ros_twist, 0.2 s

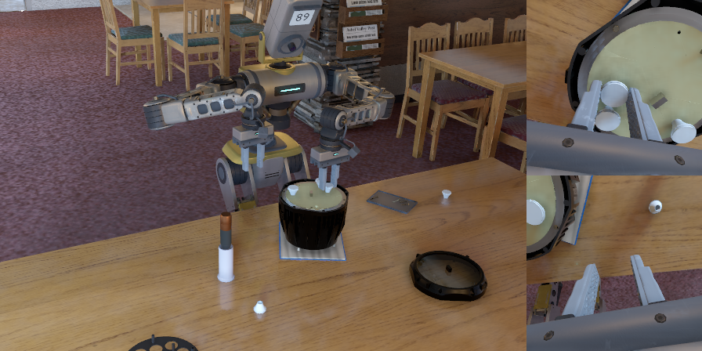R 371 -270 243, 0 0 -100, 9 -100 0, 39. L 469 -66 181, 1 0 -100, 6 -100 0, 31. Base. Camera 1805 -1008 991, -79 43 -44, 46 89 2

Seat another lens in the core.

right_twist: {linear: {x: 0.000, y: 0.000, z: 0.000}, angular: {x: 0.00, y: 0.00, z: 0.00}}
right_gripper: {position: 0.039}
left_twist: {linear: {x: 0.002, y: 0.000, z: 0.003}, angular: {x: 0.00, y: -0.01, z: 0.00}}
left_gripper: {position: 0.046}
cmd_vel: {linear: {x: 0.000, y: 0.000}, angular: {z: 0.00}}
